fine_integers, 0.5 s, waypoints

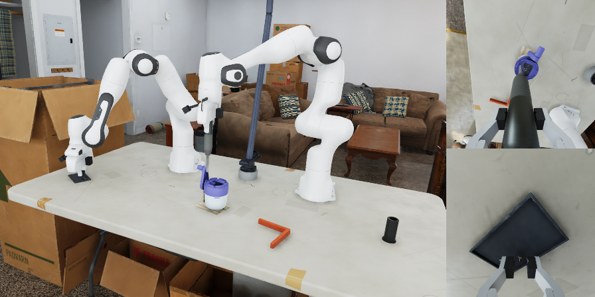R 433 -716 30, -1 0 -100, -94 -34 1, 16. L 433 -20 350, 1 0 -100, -98 -19 -1, 33. Camera 1617 576 662, -87 -39 -28, -42 91 4
43253,-71615,3014,25692,-18026,-84,1589,43335,-2005,34985,-24224,19978,-130,3305

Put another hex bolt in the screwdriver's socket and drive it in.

43303,-71546,1755,25624,-18134,-81,1089,43343,-1991,35090,-24246,19997,10,2020
